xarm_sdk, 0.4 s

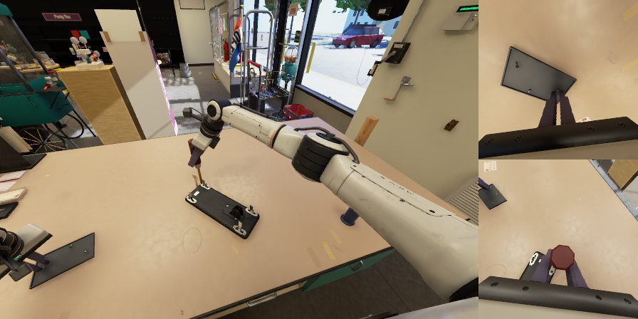R 674 33 159, 24 44 -87, 87 -49 0, 30. L 466 524 19, 21 31 -93, -84 54 -1, 8. Base. Head -14 40. Camera 153 -21 572, 75 -19 -64, -25 -97 0
right.set_servo_cartesian([674.5, 33.3, 159.0, -180.0, -30.0, 60.7])
right.set_gripper_position(202)
left.set_servo_cartesian([466.3, 523.9, 18.7, -179.4, 22.2, -122.3])
left.set_gripper_position(56)
base.move(0.0, 0.0, 0.0)
head.move(-14.3, 39.7)

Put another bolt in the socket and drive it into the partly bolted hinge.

right.set_servo_cartesian([674.9, 32.7, 159.7, -180.0, -30.1, 60.7])
right.set_gripper_position(0)
left.set_servo_cartesian([466.3, 523.9, 16.7, -179.4, 22.2, -122.3])
left.set_gripper_position(3)
